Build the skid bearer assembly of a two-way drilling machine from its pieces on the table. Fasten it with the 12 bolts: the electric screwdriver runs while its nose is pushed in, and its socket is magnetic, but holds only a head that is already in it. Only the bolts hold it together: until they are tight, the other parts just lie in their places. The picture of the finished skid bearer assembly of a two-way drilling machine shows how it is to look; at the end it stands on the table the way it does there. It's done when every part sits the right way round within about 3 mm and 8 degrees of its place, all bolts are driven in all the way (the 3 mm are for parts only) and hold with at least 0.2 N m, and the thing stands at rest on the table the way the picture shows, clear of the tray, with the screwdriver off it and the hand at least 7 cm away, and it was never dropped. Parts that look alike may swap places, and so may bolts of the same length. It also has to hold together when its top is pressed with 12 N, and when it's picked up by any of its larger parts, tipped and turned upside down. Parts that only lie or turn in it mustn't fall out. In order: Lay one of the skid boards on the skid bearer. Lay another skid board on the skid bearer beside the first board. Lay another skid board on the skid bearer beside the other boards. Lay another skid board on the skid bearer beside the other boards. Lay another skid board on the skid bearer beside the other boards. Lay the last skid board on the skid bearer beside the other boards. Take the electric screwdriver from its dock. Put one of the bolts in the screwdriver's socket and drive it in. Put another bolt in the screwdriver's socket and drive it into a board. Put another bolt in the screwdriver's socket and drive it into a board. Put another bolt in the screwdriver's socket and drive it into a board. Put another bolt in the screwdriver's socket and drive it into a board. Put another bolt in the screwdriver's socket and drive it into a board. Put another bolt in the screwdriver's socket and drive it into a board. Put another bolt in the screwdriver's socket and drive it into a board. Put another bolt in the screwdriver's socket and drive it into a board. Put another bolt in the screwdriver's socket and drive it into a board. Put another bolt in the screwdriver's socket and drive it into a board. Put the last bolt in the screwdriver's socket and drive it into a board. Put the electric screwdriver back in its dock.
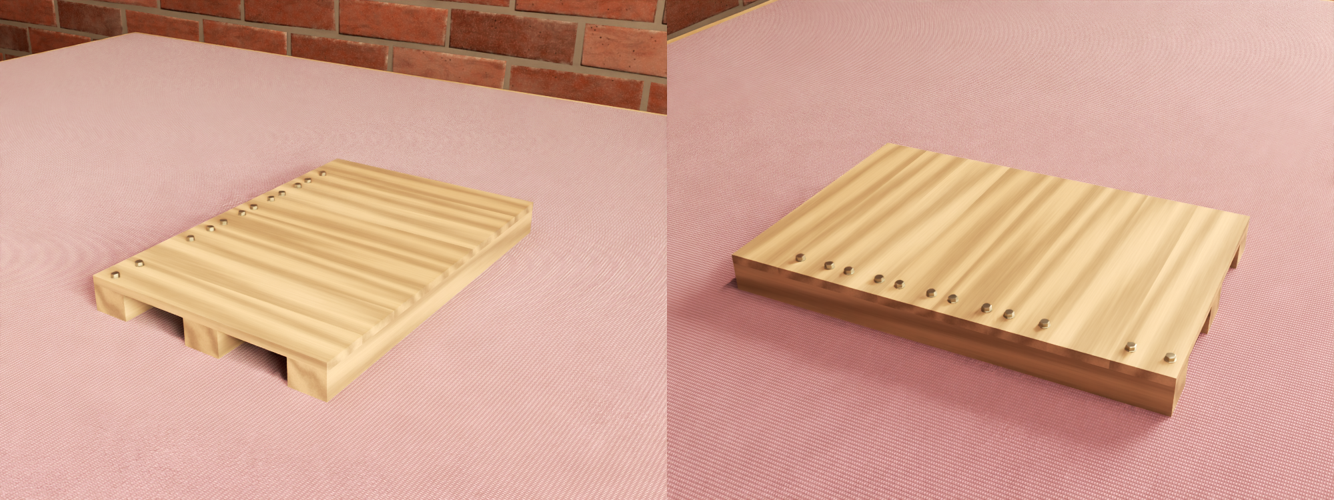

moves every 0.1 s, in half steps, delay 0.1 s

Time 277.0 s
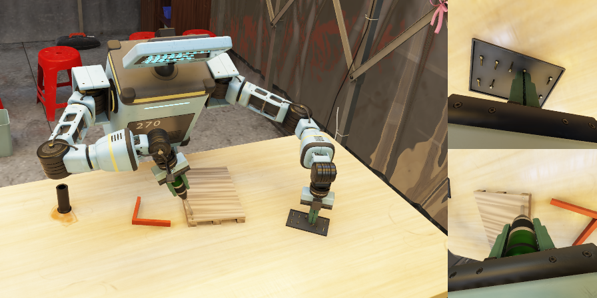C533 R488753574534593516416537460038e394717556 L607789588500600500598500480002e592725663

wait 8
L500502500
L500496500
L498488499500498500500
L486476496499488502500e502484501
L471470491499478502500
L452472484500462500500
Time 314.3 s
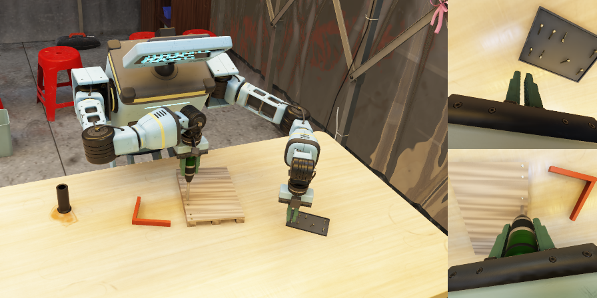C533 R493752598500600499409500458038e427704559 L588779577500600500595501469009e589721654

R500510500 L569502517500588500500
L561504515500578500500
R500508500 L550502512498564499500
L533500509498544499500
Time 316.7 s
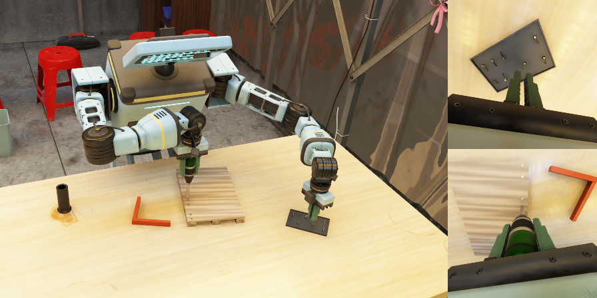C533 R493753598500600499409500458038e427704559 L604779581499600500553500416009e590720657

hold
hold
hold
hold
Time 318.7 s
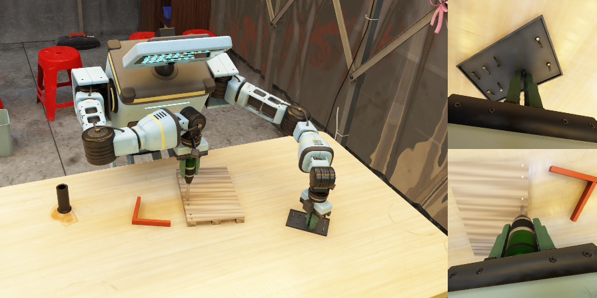C533 R493753598500600499409500458038e427705559 L604789580499600500554500416009e589723655

L500504500500500500492
hold
hold
hold
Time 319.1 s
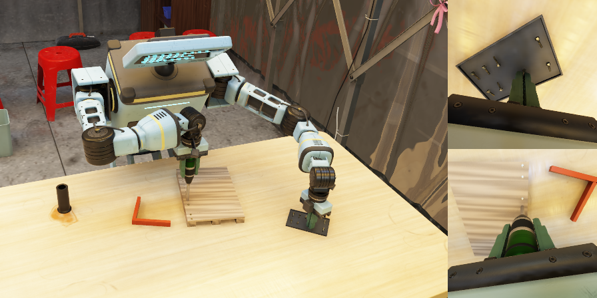C533 R493754598500600499409500458038e427705559 L604789580500600500554500416002e589723655

hold
R500506500
R500508500
hold
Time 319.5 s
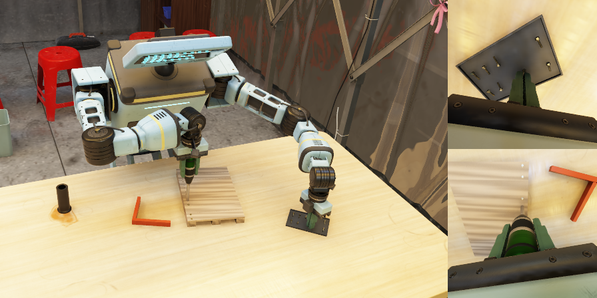C533 R493754598500600499409500458038e427705559 L604789580500600500553500416002e589723655

hold
hold
hold
hold
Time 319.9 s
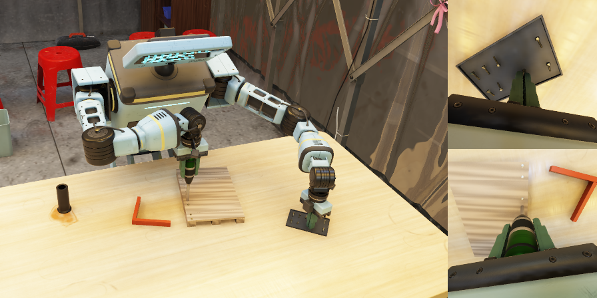C533 R493754598500600499410500457038e427705559 L604789580500600500553500416002e589723655

hold
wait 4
L502502501
L500496500
L498488499500498500500
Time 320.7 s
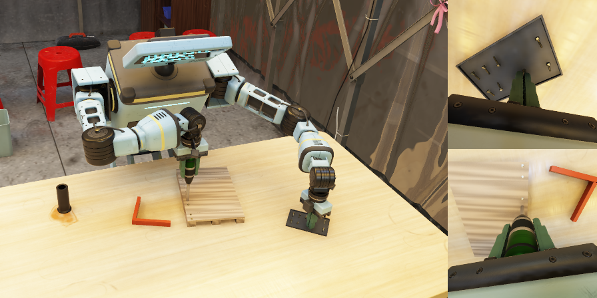C533 R493754598500600499409500458038e427705559 L604789580500600500553500415002e589723655

L491476496500490500500
L483472494500478500500
L473476492500468500500
L467480491500462500500
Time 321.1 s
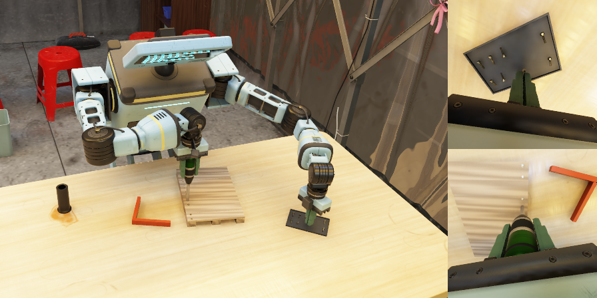C533 R493754598500600499409500458038e427705559 L600783579500600500566500425002e590722656

L468488492502464501500
L477496494500472500500
L486500496500484500500
hold
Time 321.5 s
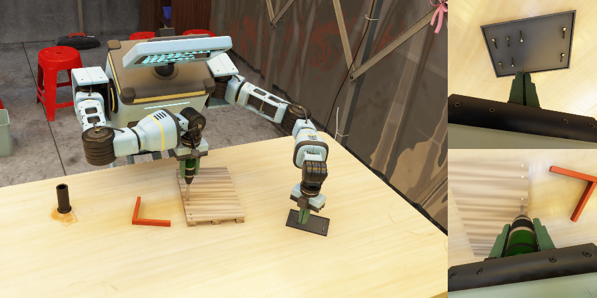C533 R493754598500600500409500458038e427705559 L595782578500600500579500439002e589722655

hold
hold
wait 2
L498502499500496500500
R500502500 L487500499500486500500
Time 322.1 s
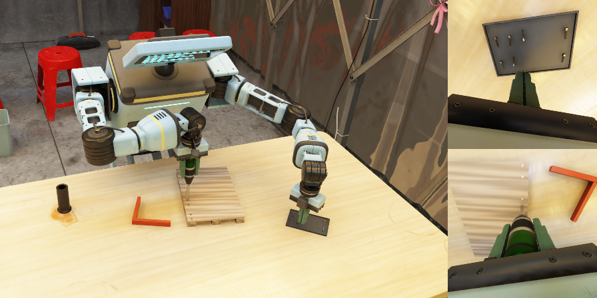C533 R493754598500600499409500458038e427705559 L595782578500600500581500441002e589722655

R500500500 L476498495500472500500
R500500500 L461498489500454500500e495498491
R500500500 L448498485500438500500
R500504500 L443498485500432500500
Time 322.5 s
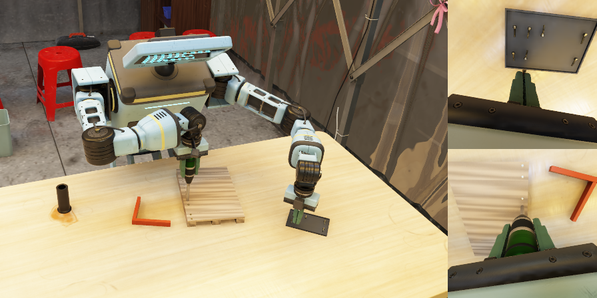C533 R493753598500600500409500458038e427705559 L589781576500600500593500464002e589722654

R500506500 L445500486499436502500
R500508500 L459500490499452502500
R500510500 L474500495502470501500
L488500497500486500500
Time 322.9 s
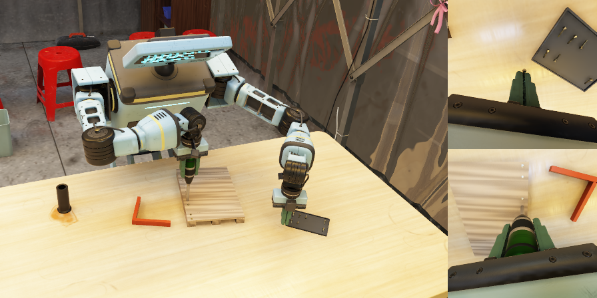C533 R493754598500600500410500457038e427705559 L578781574500600500600500505002e587723651

L498500499500496500500
hold
hold
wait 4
R500504500 L496500498500494500500
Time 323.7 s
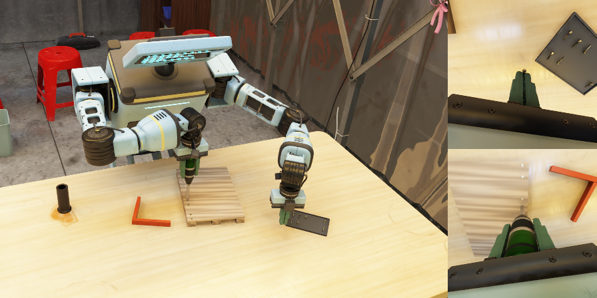C533 R493754598500600500409500458038e427705559 L577781574500600500600500508002e586724650

R500502500 L486500496500484500500
R496498498502500496500 L470500493500468500500e495498491
R489496495505500489500 L452500489499448502500
R482498492509500480500 L436498486499430511500
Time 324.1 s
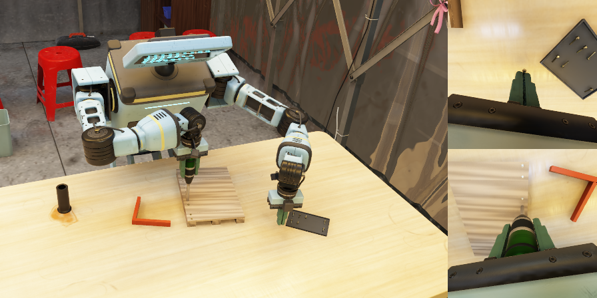C533 R493753598501600500409501457038e426705559 L574781573500600500598500521002e586724649

R475500488513500473500 L424498483499418522500
R471500487513500471500e405526487 L419496480497414534500e492520498
R471502487513500471500 L417496479496418547500
R475502488512500475500 L421494476498422556500
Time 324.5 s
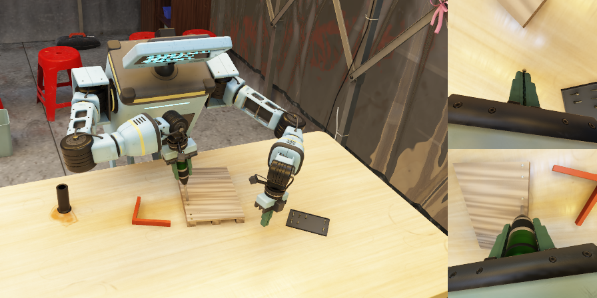C533 R487754595522597510412524459038e404712556 L556780568482598494562517576002e583729648

R482498492509500480500 L422494477503426565500
R489492495505500489500 L422488477507428570500
R496490498503500495500 L423484480515432573500e496548527
R497492501 L429484482519442573500
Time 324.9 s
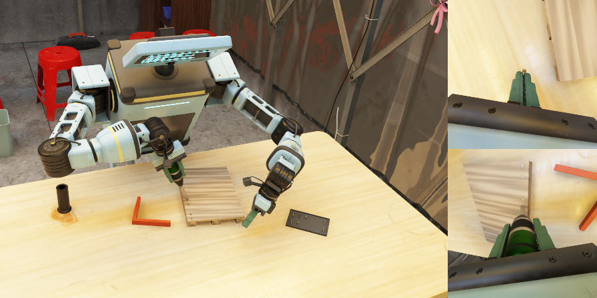C533 R484754593534593515416537460038e395715556 L541778564450584479509529595002e583737652

L438488482520452567500
L451490482517464554500
R500500500 L466494489514478537500
L480496495509488524500
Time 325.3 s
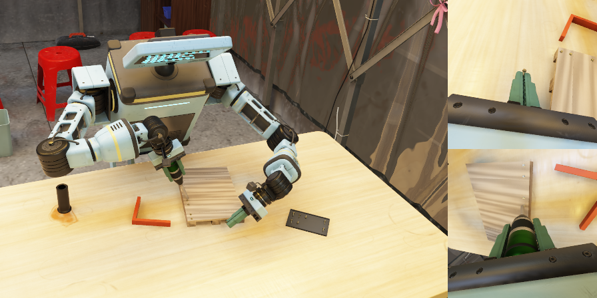C533 R483753593534593515416538460038e394715556 L528775560425557466464508593002e580746655

L492498498504494511500
hold
hold
hold
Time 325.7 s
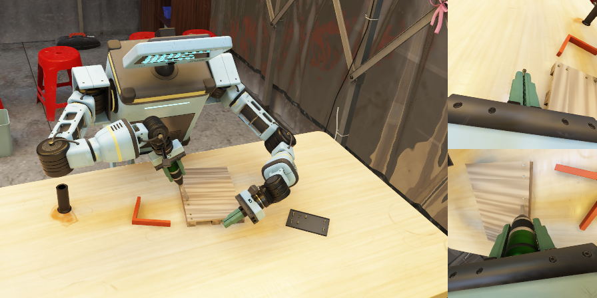C533 R483753593534593515416538461038e394716556 L525775559422550464458500591002e579749656

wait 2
R501492498
R503486495
R511480485
R521476474
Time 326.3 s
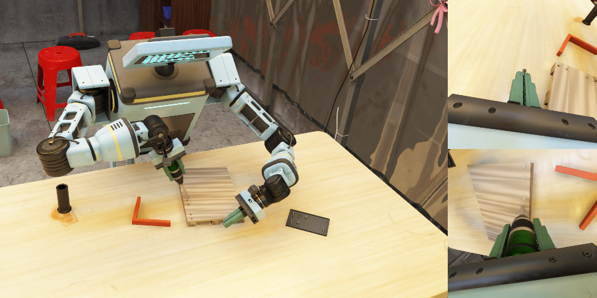C533 R485751592534593515416538460038e395714556 L525775559422550464458500591002e579749656

R534472456
R545472441
R551474433e534482498
R553478428
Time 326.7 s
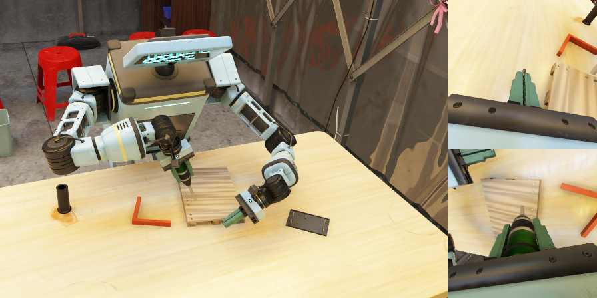C533 R492746582534593516416538460038e399713556 L525775559422550464458500591002e579749656

R557480425
R559480426
R556482427
R552484431e552482506
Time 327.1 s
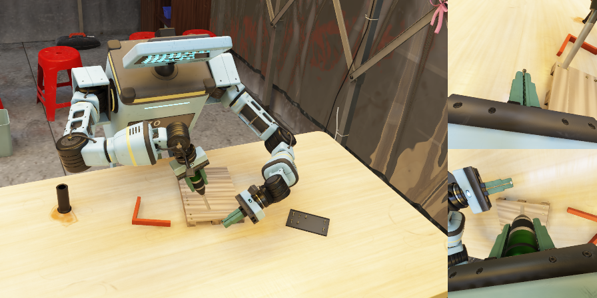C533 R504742566534593516416537460038e409710556 L525775559422550464458500591002e579749656

R544488443
R531494457
R518502475
R508504488
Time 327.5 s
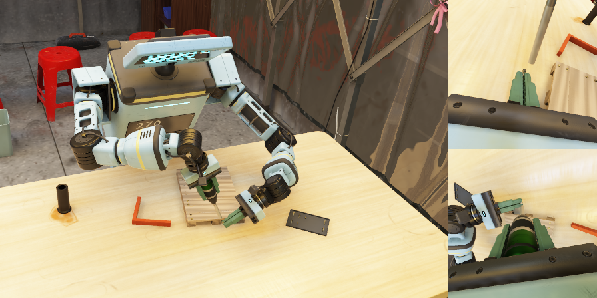C533 R513741554534593516416538461038e420707558 L525775559422550464458500591002e579749656

R502504496
hold
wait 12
R500500500
R502506501
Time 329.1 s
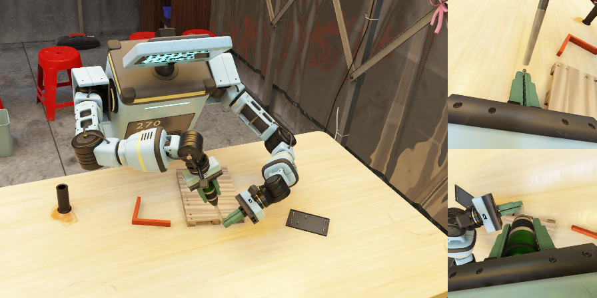C533 R513742554534593515416538461038e420708558 L525775559422550464458500591002e579749656

R503508503 L500498500
R503508503
R503504503
R503504503
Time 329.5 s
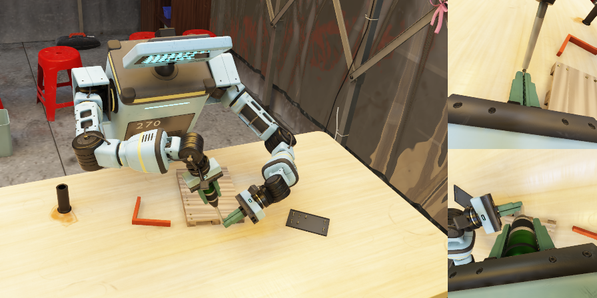C533 R514744554534593515416537461038e421709558 L525775559422550464458500591002e579749656

R501502503
R500502504
hold
R502500501
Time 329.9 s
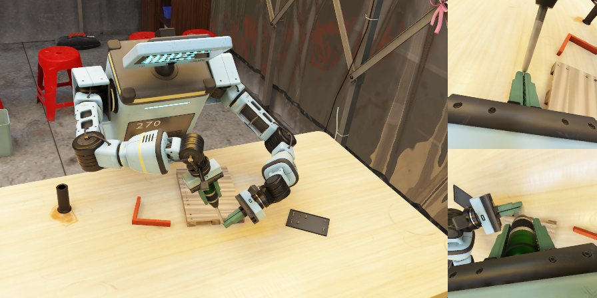C533 R514744555534593515416538460038e421709558 L525775560422550464458500591002e579749656

hold
R501500498
hold
R498502499
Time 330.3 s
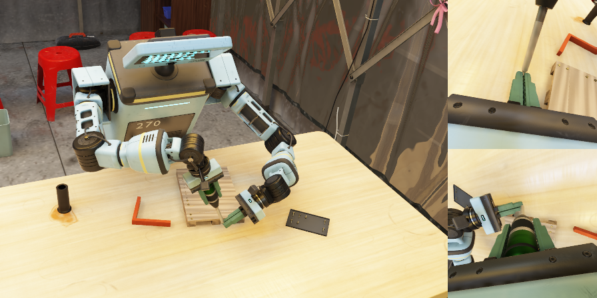C533 R514744554534593516416538460038e421709558 L525775559422551464458500591002e579749656

R497502501493482497500
R499502502480446491500
R502502501468418488500e504500502
R504502502465406486500
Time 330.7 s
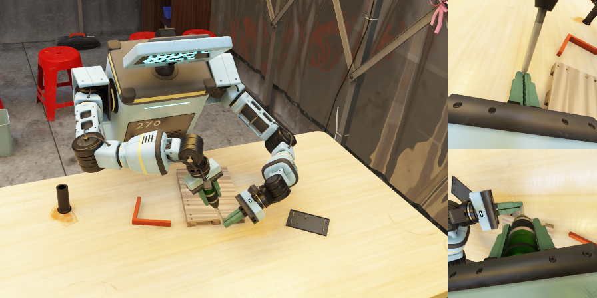C533 R514745554535592515426537443038e421710558 L525775559422550464458500591002e579749656

R502502501465406486500
R501502503466406484500e502502501
R499500502473424487500
R499500502485460493500
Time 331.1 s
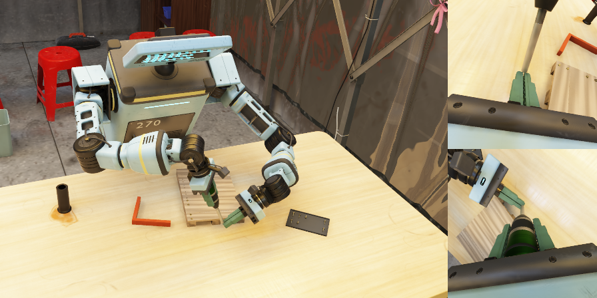C533 R515745555534593515487521403038e421711558 L525775559422551464458500591002e579748656

hold
hold
hold
hold
hold
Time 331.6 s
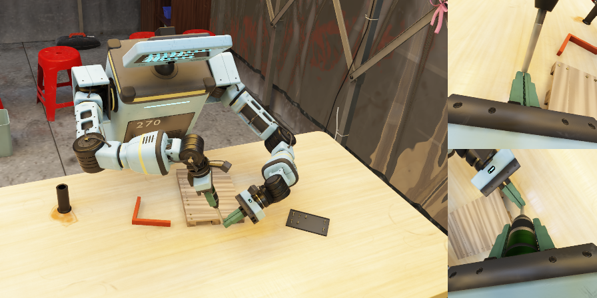C533 R514745555534593515505515401038e421711558 L525775559422551464458500591002e578748656

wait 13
L500500500500500500515
hold
hold
hold
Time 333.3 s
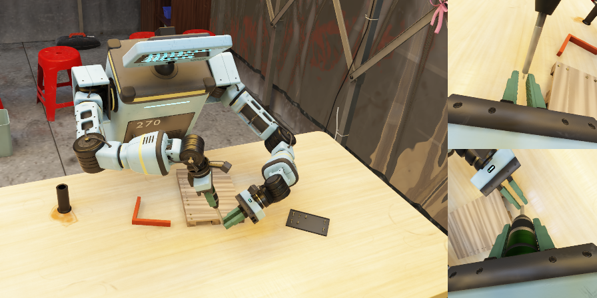C533 R514745555534593516505515401038e421711558 L525775559422550464458500591017e578748656

hold
R500496500
R500494500 L504500502498500499500
R497490501500502500500 L512496503497500497500
R491488509500510504500 L525496507494506489500
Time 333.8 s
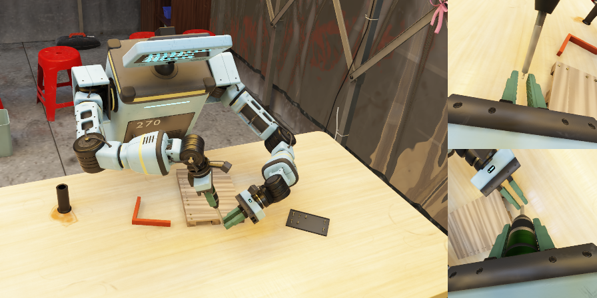C533 R515745555534593516505515401038e421711558 L525775559422550463458500591017e578748656

R482486525502520510500 L543496511489514477500
R475488544507530514500 L564500514483524461500
R467492562509542519500e488480497 L583504516475536444500
R463498575507552523500 L595508518473546435500
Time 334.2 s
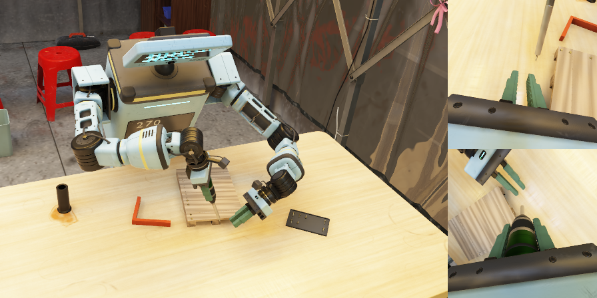C533 R511743560530594513489517402038e420709558 L535774562428561466469515594017e582744657

R461504585506560525500 L603508519474556428500
R461508590504562524500 L606508518479562426493e518448489
R461508590502564523500e518476504 L608510519486568430500
R461508588501562522500 L608512519494572433500
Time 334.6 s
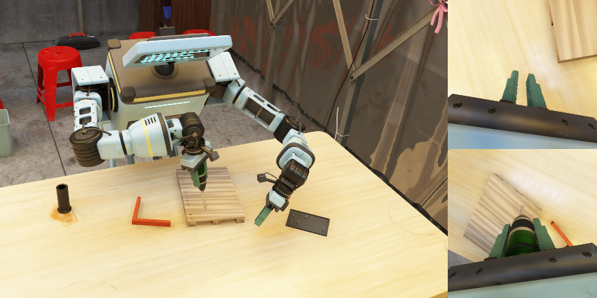C533 R502744580516599505442514420038e420703558 L559776566460589477530536588009e587732655

R466508583499558522500 L612510521500574434500e503458484
R471512572499550517500 L611506518504578438500
R477514553499538513500 L607502516508580449500
R484514534498526508500 L603504515512584459500
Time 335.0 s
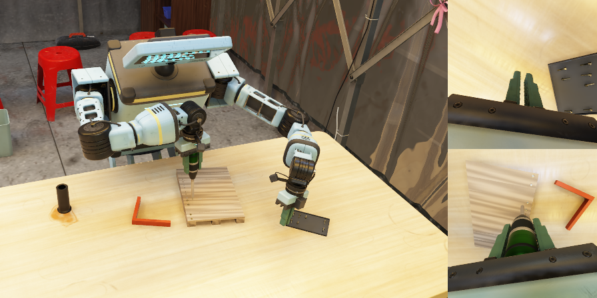C533 R495747597503600500413503450038e426700560 L584778570496599491584509554009e587724652

R492508516500512504500 L604502513512586470500
R498504504 L598502512511582481500
R500502500500502500500 L587504512509574491500e501484498
L569504508506560496500
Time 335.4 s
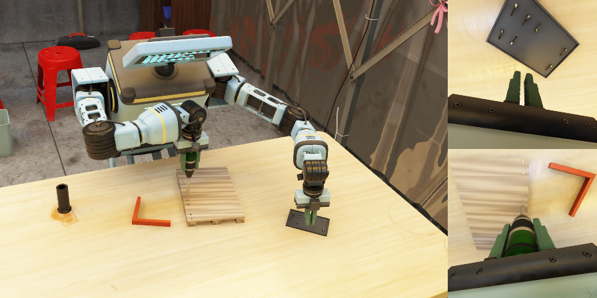C533 R493749600500600500409500457038e428700560 L605779573511599496599489495009e587721652

L548502507503542497500
L526504505503526499500
hold
hold
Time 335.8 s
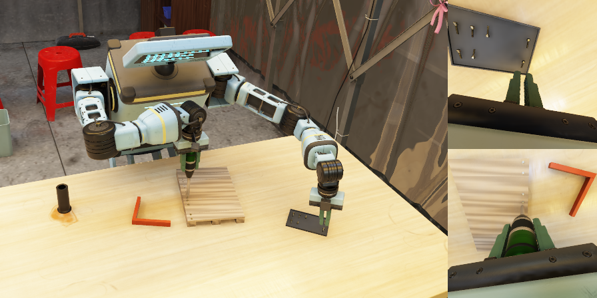C533 R493749600500600500409500458038e427700560 L614779574511599496594488468009e587720651

hold
L500500500
hold
hold
hold
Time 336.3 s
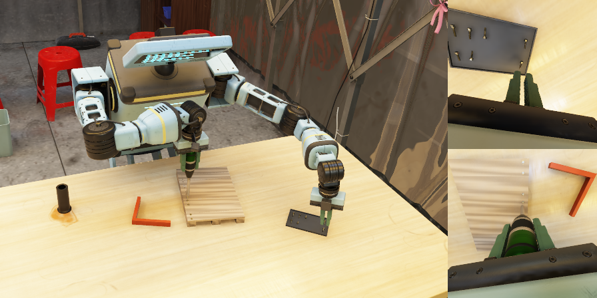C533 R493749600500600500409500458038e427700560 L615779574511599496594488468009e587720651

hold
hold
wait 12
R499498502
R497498507
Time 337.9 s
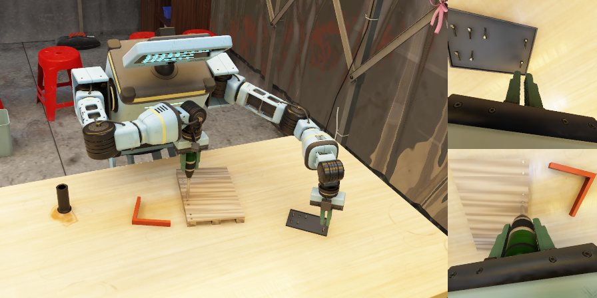C533 R493749600500600500409500458038e427700560 L615779574511599496594488468009e587720651

R495500511
R496502509
R499504502
hold
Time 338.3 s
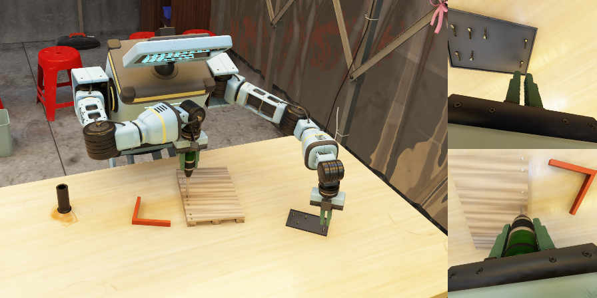C533 R493750602500600500409500458038e428700560 L615779574511599496594488468009e587720651

R500502500
R500504500
R500504500
hold
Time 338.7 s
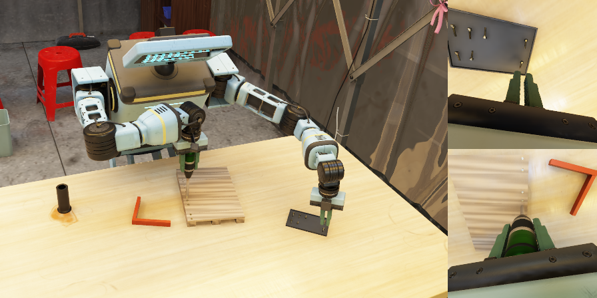C533 R493751602500600500409500458038e428701560 L615779574511599496594488468009e587720651

hold
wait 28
L500502500500502500500
R500502500 L500508500
R499504502 L500518500
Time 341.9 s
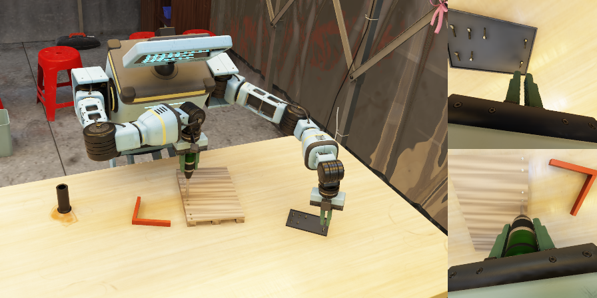C533 R493751602500600500409500458038e428701560 L615780574511599496594488467009e587720651

R499506502 L498528499500502500500
R500504500 L500534500
R500504500 L502532501500502500500
R500508500 L501524503
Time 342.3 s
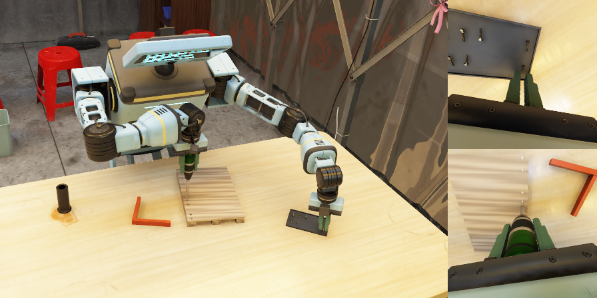C533 R492752602500600499409500458038e428702560 L615786574511599496593488466009e586723650

R500510500 L500514500
R500510500 L501506498
hold
R500508500
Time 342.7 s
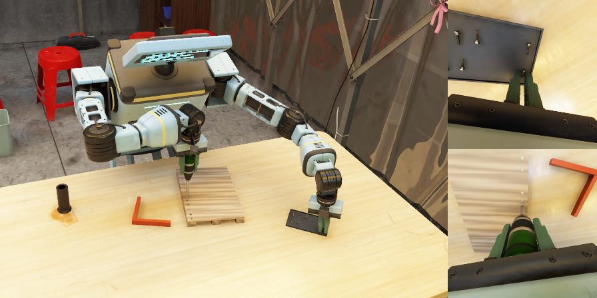C533 R492753602500600499409500458038e428702560 L615788575511599496593488466009e586724650

L498502499500500500503
L498502499500500500503
L501502498500500500497
hold
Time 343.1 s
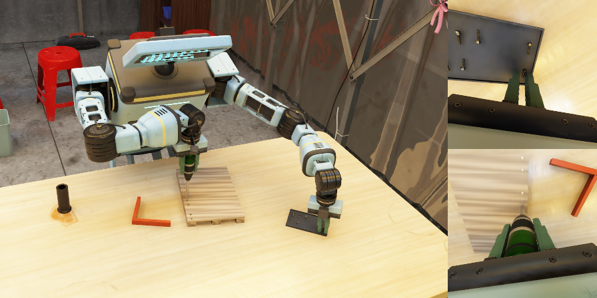C533 R492753602500600499409500458038e428702560 L615788574511599496593488466003e586724650

hold
L500502500
L499502502
R500508500
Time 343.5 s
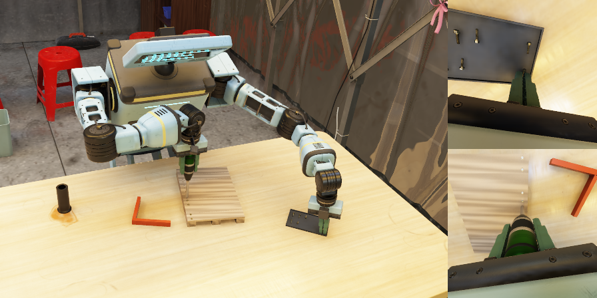C533 R492753602500600499409500458038e428702560 L615788574511599496593488466003e586724650

L497502501
L497502501503500503500
L499504502504500511500
L500506500504500515500
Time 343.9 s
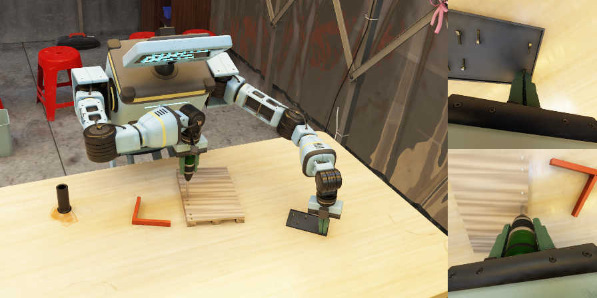C533 R492753602500600499409500458038e428702560 L614788575507600497594492466003e585724649

R501508498 L498506499506500516500
hold
L498504499503500503500
L500504500499500502495
